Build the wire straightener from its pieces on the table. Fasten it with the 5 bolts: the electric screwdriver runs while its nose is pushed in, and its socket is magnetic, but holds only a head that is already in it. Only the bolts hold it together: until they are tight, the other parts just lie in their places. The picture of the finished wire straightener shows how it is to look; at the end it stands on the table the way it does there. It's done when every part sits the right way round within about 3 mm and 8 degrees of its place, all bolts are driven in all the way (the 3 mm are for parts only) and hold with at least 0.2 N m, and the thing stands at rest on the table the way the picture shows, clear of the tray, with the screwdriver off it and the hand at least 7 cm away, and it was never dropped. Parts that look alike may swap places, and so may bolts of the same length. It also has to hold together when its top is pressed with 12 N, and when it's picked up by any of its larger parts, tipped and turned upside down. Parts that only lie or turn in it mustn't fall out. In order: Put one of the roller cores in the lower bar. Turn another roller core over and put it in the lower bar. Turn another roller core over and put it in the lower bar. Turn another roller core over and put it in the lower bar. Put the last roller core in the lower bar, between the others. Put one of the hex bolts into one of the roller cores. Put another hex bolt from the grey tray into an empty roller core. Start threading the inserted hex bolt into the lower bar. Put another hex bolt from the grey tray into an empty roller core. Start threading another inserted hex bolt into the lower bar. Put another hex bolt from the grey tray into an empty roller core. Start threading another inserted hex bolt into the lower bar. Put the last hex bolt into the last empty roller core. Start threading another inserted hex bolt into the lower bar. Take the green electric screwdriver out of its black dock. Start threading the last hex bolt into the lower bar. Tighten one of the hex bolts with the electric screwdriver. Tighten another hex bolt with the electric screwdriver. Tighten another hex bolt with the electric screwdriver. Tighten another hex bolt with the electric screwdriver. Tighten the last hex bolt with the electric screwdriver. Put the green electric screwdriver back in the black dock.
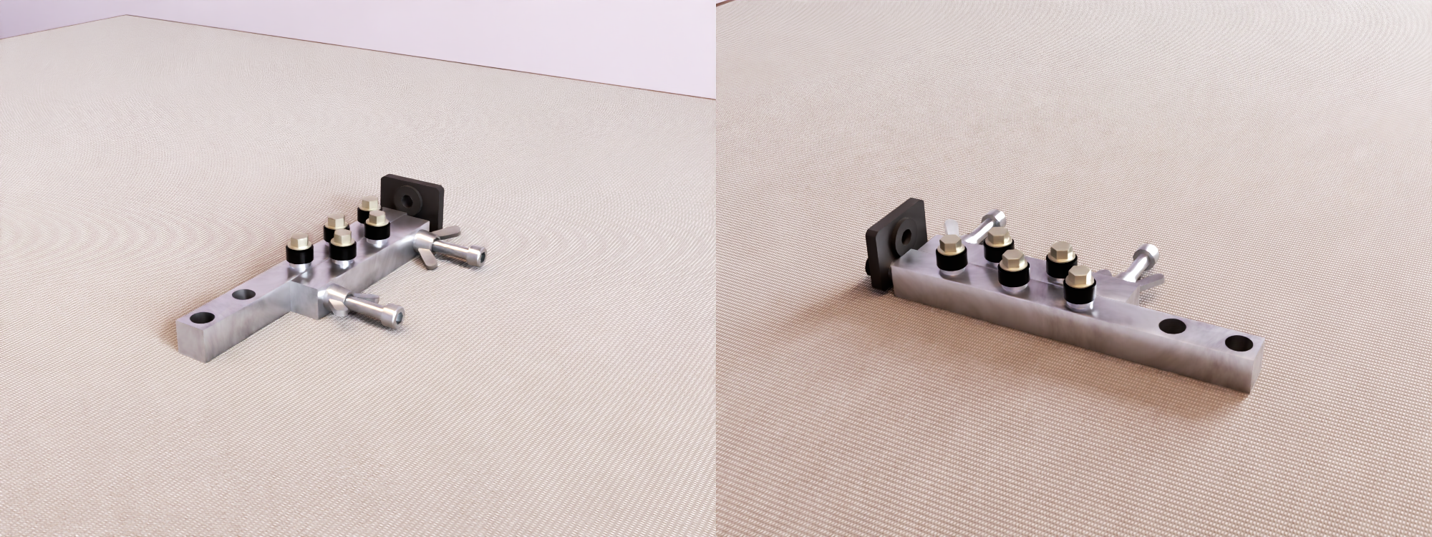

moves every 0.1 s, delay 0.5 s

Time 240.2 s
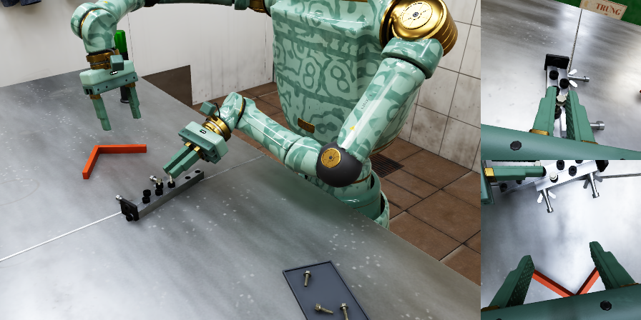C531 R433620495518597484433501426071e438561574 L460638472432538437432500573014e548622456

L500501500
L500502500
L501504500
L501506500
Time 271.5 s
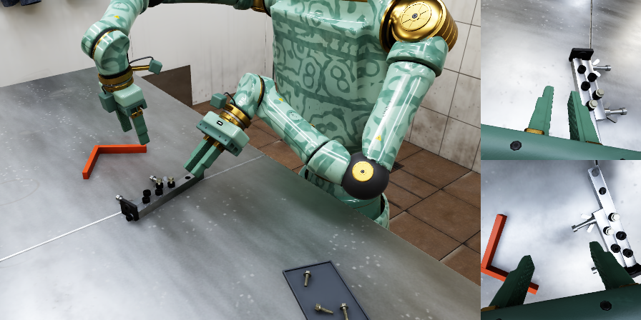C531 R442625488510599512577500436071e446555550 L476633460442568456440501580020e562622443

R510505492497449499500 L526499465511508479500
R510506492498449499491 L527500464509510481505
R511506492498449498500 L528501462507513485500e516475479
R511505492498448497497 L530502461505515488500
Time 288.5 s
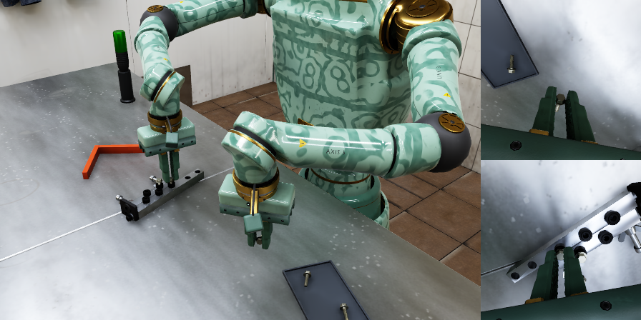C531 R461643473499600502405500468009e450578543 L506634411504598518401501516014e575587414

R501500500 L482496517500463501500
L482496518500463500500
R500499501 L482496518500463500500
R500498501 L481496517500463500500
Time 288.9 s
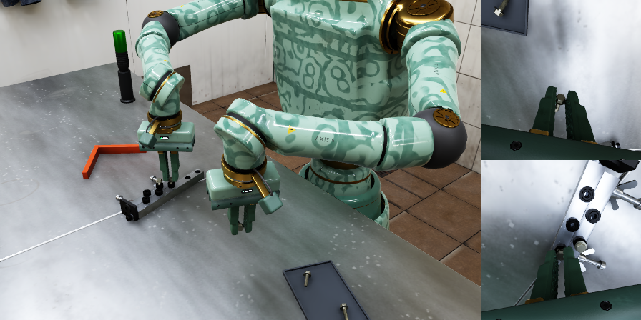C531 R461643473500600502400500507013e451581543 L498632419494598517408501461014e573585414

R500495501 L482497517501463500500
R498490502499497500500 L482498517500463500500e483498506
R495485505499494500500 L482498517500463501500
R488481510497489500500 L482497518500463500500
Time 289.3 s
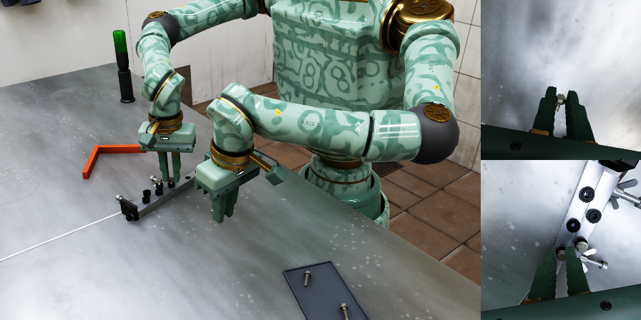C531 R461643473500600501400500507013e451581544 L488630427485598509448500414014e569583415

R481479516495483500500 L482497518500463500500
R474478521494477499500 L481498518500464499500
R468477524493472498529 L482499518501464498500
R466477526492470497500 L483499516503465495500
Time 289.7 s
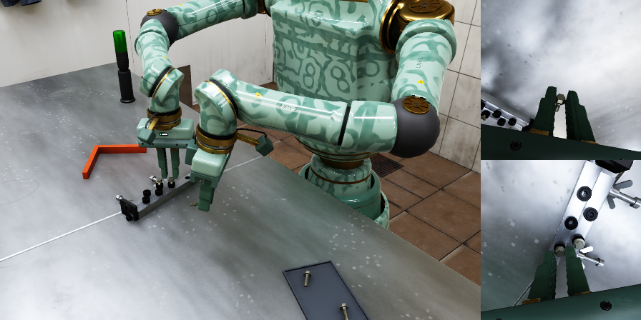C531 R460640474500600500400500503013e449578545 L481630433483598501494500400014e561581417

R466477527492469496540 L484500515505467493500
R468480525494472496528 L484500514508468492500
R472484521495476496500 L485500513511469492500
R481489515497482497500 L486499512513471492500
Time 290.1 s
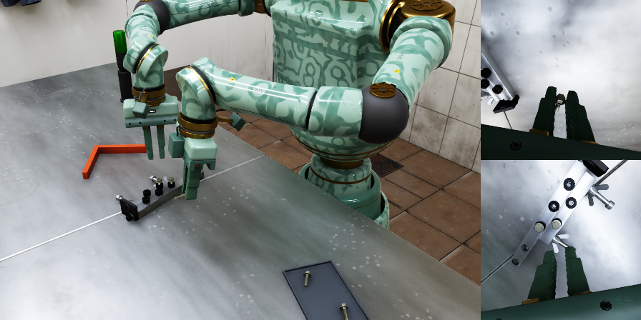C531 R450630482503600492405500470025e442573559 L473629441486599493547500412014e549577422

R488492510498488498500 L487500512515473492500
R494496505499494499500 L488500512517475494500
L489500511519477495500
R501499500 L490500511521478496500
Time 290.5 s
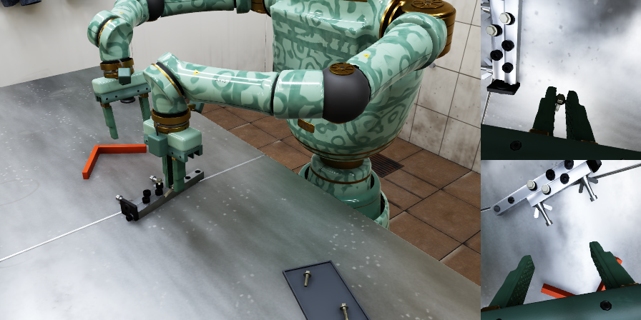C531 R436622492514598485425501434070e439569573 L466629447501600501583500444014e536573431

L490501511521478498500
L490501510521478500500
L490500510521478502500
L490500510521478503500
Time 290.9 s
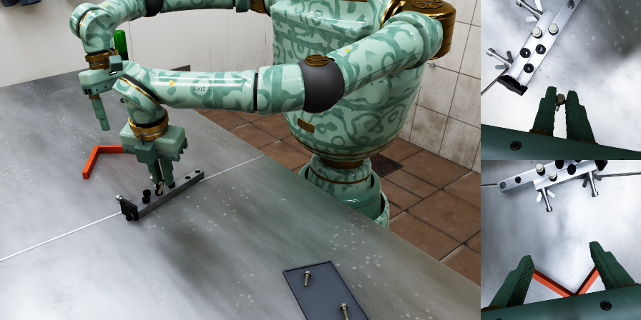C531 R432620495518597485433501426070e438567574 L460630452506596527598500479014e529574439

L489500510521478505500
L489501510521478507500
L489501510520478509500
L490502510519478510500
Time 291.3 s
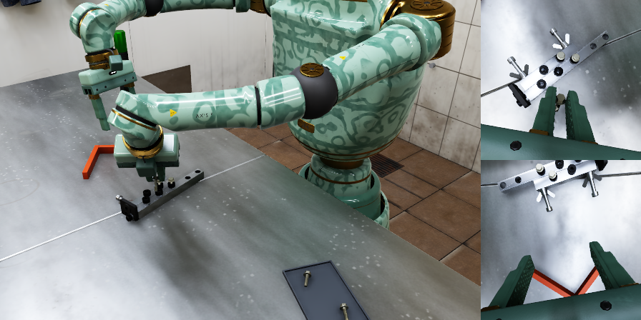C531 R432620495518597485433501426070e438567574 L456630456493582556599500512014e530579439

L491503510517479511500
L493504508514483510500
L495506506510487508500
L497508504506492506500
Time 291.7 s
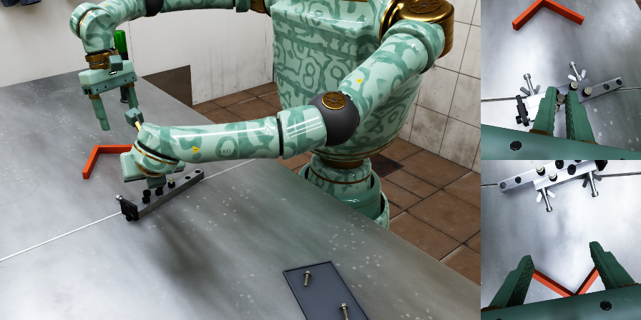C531 R432620495518597485433501426070e438567574 L450631461462558572588500547014e541590433

L499507503503496503500
L500504502
hold
hold
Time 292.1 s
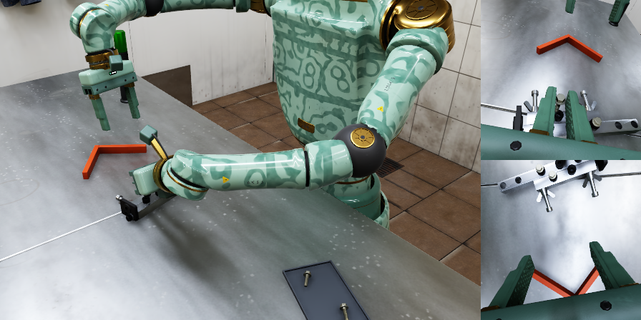C531 R432620495518597485433501426070e438567574 L447633464441540570576499565014e552603431

hold
hold
hold
hold
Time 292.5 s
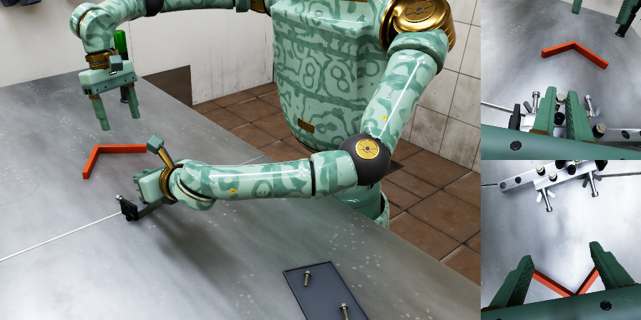C531 R432620495518597485433501426070e438567574 L447635464437536569574499568014e553606433

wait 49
L501500500500500501500
L502501501
L503502502
L503503503
L503503503
L503503502
L502503501
L501503500
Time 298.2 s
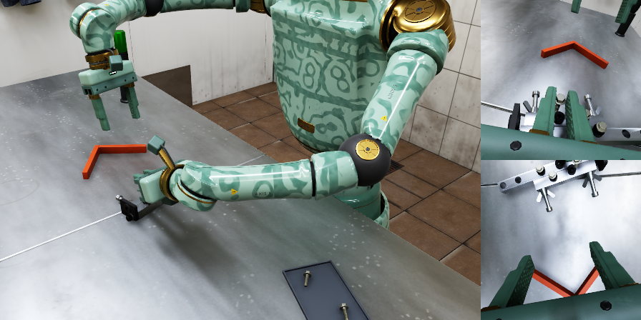C531 R432620495518597485433501426070e438567574 L447636465437536569574500568014e554607433

L500503500
L500502500
L501502501
L501503501
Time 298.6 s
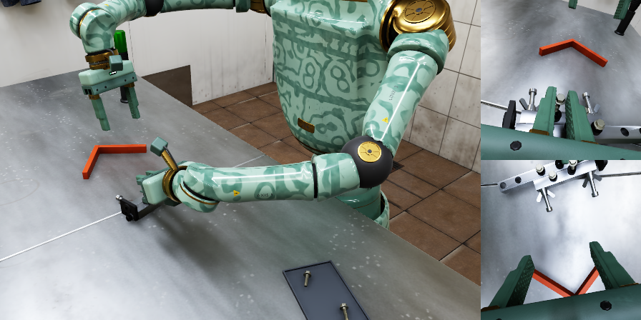C531 R432620495518597485433501426070e438567574 L448637465437536569574500568014e554607433

L500504501
L500505500
L501505500
L501504501
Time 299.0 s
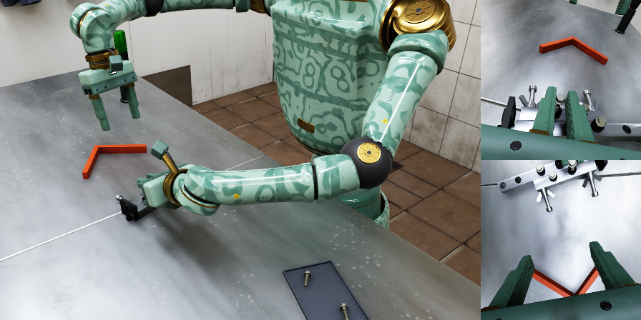C531 R432620495518597485433501426070e438567574 L448638465437536569574500568014e554608433

L500503501
L500503500
hold
L501501500
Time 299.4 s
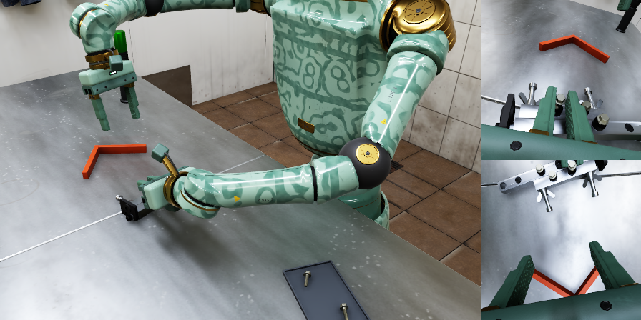C531 R432620495518597485433501426070e438567574 L448641465437536569574500568014e554609434

hold
hold
hold
hold
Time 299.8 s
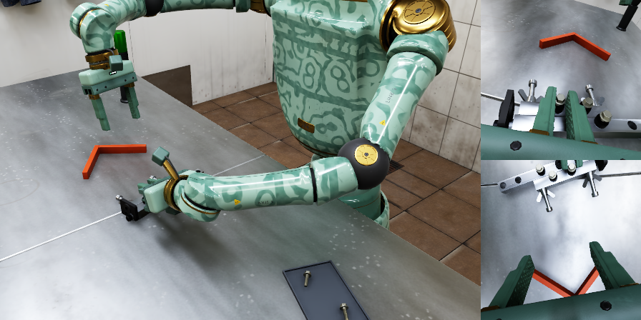C531 R432620495518597485433501426070e438567574 L448642466437535569574500568014e554610435

hold
hold
hold
hold
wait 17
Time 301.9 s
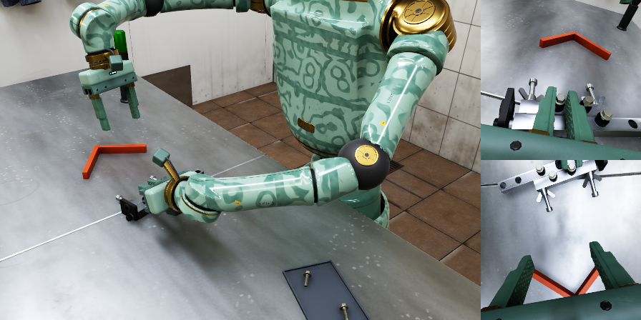C531 R432620495518597485433501426070e438567574 L448642465437535569574500568014e554610435

hold
hold
hold
hold
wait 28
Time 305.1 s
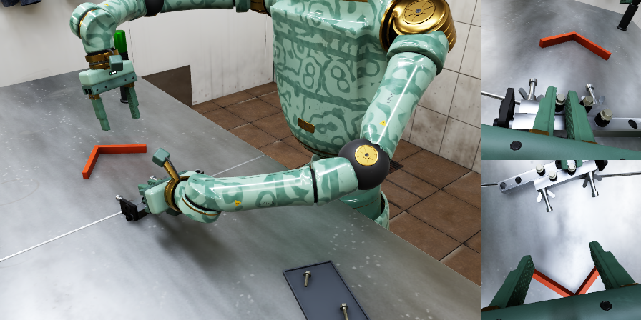C531 R432620495518597485433501426070e438567574 L448642465437535569574500568014e554610435

hold
hold
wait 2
R501500501
R501500501499499500500 L501500501
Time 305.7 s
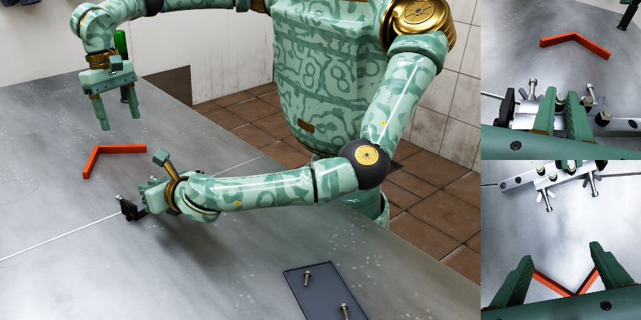C531 R432620495518597485433501426070e438567574 L448642465437535569574500568014e554610435

L500500502
hold
L499500501
L499500500
L500500500
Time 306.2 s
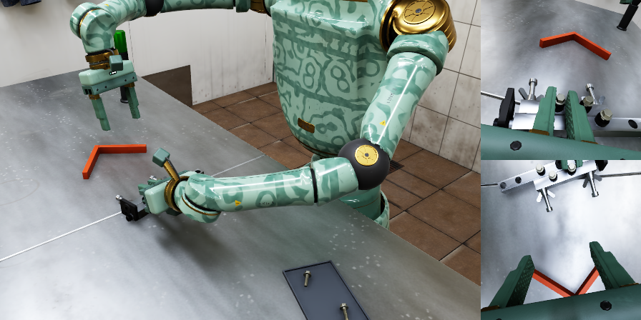C531 R433620495518597485433501426070e438567575 L448642465437535569574500568014e554610435

hold
L501500500
hold
hold
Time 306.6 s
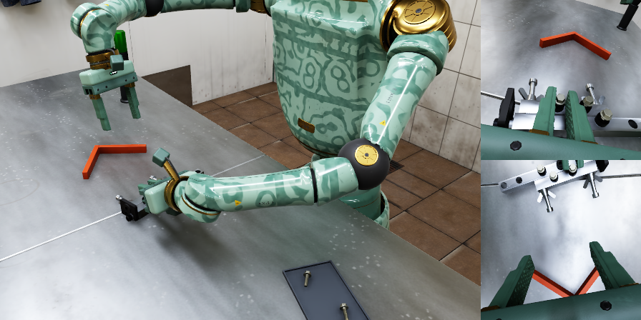C531 R433620495518597484433500426070e438567575 L448642465437536569574500568014e554610435

L500500501500500500514
L500500501500500500506
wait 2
R501499500500498500500 L501498500
R502500499501493501500 L501496499
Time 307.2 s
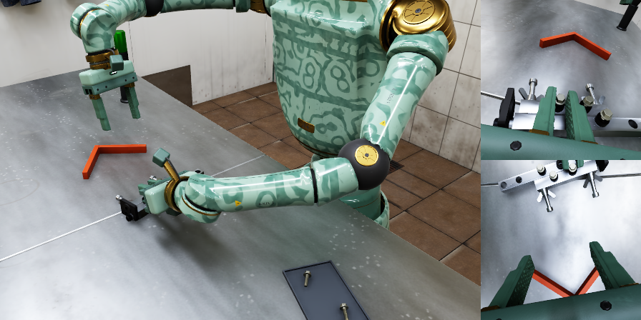C531 R433620495518597484433500426070e438567575 L448642465437535569574500568016e554610435

R503501497501486501500 L502492498
R504502494501474501500 L505488496
R505503491501464502500 L508484493499501499500
R507505489500455503500 L513482488497503498500
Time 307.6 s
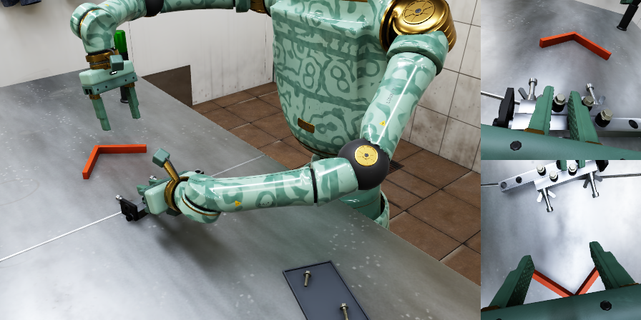C531 R433620495518597484434500425070e438567575 L448642466437535569574500568020e554610435

R507505488500450503500 L520483484495505496500
R507506488500448503500 L528488479491509492500e511474477
R508506488499447503500 L535491475487512490500
R508506488498448503500 L541494472483515489500
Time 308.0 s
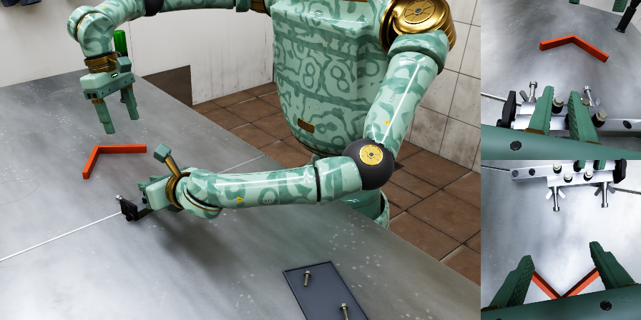C531 R434621493521598493465501406070e440565567 L450638464437536569574500568020e556608432

R507504488498448503500 L545495471481517488500
R507504488498448502500 L546497470480517488500
R507505488497447502500 L545498469479517489500
R506506489497448501500 L545499470478517491500
